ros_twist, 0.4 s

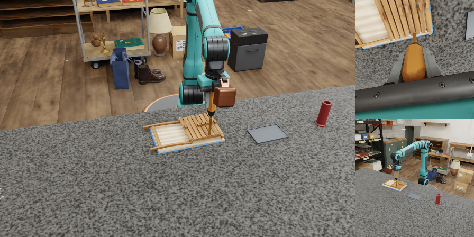R 582 -271 187, 0 1 -100, 27 96 1, 31. Base. Camera 1378 -928 855, -69 43 -58, 53 85 0

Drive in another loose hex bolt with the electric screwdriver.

twist: {linear: {x: 0.000, y: -0.001, z: -0.005}, angular: {x: 0.00, y: 0.00, z: 0.00}}
gripper: {position: 0.000}
cmd_vel: {linear: {x: 0.000, y: 0.000}, angular: {z: 0.000}}
